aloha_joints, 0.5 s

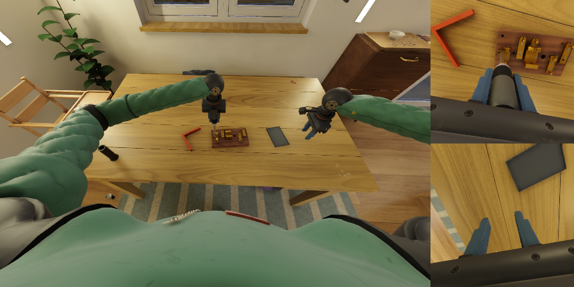R joints 61 77 -78 124 -105 80 -43, 578 -434 189, 0 0 -100, 100 0 0, 40. L joints 60 33 -74 115 66 -99 76, 646 29 193, 0 0 -100, 0 -100 0, 31. Torso joints 779. Camera 132 -1 764, 54 3 -84, 4 -100 0
[1.052, 0.574, -1.292, 2.000, 1.157, -1.721, 1.328, 0.28, 1.061, 1.351, -1.361, 2.156, -1.829, 1.388, -0.758, 0.37, 0.779]

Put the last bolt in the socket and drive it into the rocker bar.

[1.049, 0.576, -1.293, 1.999, 1.154, -1.718, 1.325, 0.19, 1.061, 1.351, -1.360, 2.155, -1.829, 1.388, -0.758, 0.37, 0.779]
